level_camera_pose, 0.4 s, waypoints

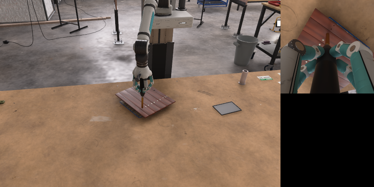R 11 683 1058, 2 100 2, -36 -1 93, 27, tips 0 -22 144, 20 -6 145, 11 17 144, -13 17 144, -22 -6 144. Base. Camera 864, 0 56 83, 100 0 0
R503671515502600502464499593027t500500500i500500500m500500500r500500500l500500500 B500500500

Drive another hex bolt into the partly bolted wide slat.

R503673515502600501464499593013t497518490i480507488m483481483r515471477l529514478
